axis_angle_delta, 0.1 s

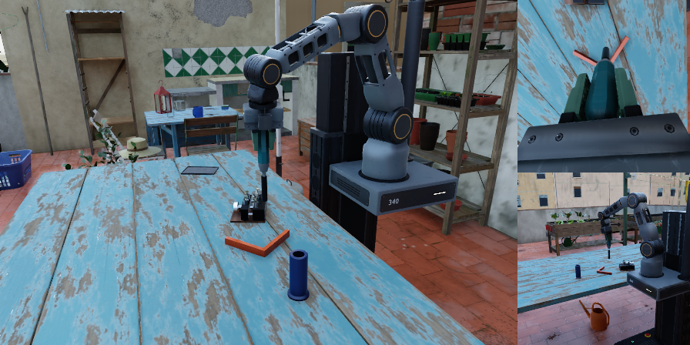R 122 -435 1037, -17 4 -98, 22 98 0, 29. Base. Camera 1003 -742 1277, -90 30 -32, 32 95 -3

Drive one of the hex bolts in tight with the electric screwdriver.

position: -5.0 0.4 -0.6; rotation: -0.03 -0.05 -1.00 1.5; gripper: 0.0
base: 0.0 0.0 0.0
